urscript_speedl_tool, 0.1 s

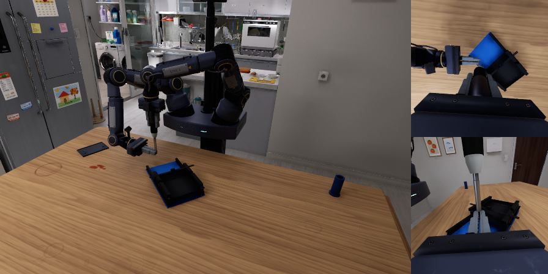R -236 609 1009, 92 10 -38, -38 -1 -93, 3. L -227 455 1004, 0 100 0, 92 0 -38, 32. Base. Camera 723, 1 46 89, 100 -3 0

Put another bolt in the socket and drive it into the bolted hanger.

speedl(in_tool([0.000, 0.000, 0.000, 0.00, 0.00, 0.00]), a=5) # right
rq_move(241) # right
speedl(in_tool([-0.003, 0.001, -0.014, 0.00, 0.00, 0.00]), a=5) # left
rq_move(204) # left
set_base([0.000, 0.000, 0.00])
